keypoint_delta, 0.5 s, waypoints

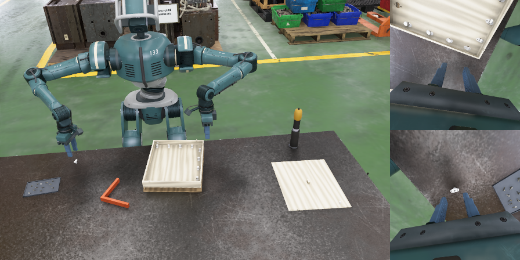R -629 963 1319, 0 100 0, -22 0 -98, 39. L 17 884 1315, 1 100 0, -7 0 100, 39. Base. Camera 1035, -2 55 84, 100 4 0

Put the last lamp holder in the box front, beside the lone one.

R502552500500501502499501502 L500500500
